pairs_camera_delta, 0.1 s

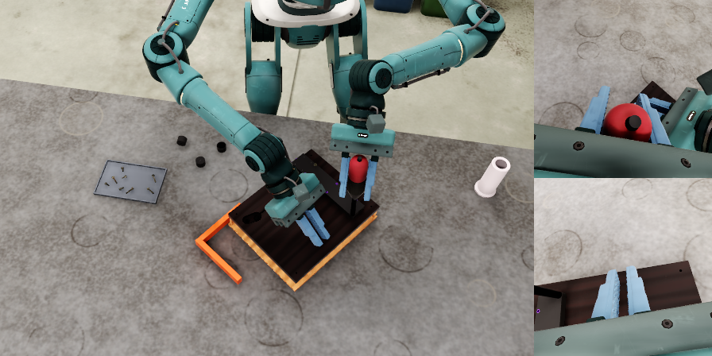R 106 118 1087, 53 79 31, -70 61 -37, 11. L 162 26 997, -11 98 17, -98 -13 17, 34. Base. Camera 1830, 0 -54 -84

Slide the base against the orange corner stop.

R: position x=+7 y=+9 z=+12 rotation rx=-1.7 ry=-2.0 rz=-3.5 | L: position x=-1 y=+2 z=+2 rotation rx=-0.2 ry=-0.3 rz=+0.1 grip=-23 | base forward=+0 left=+0 turn_left=+0.0
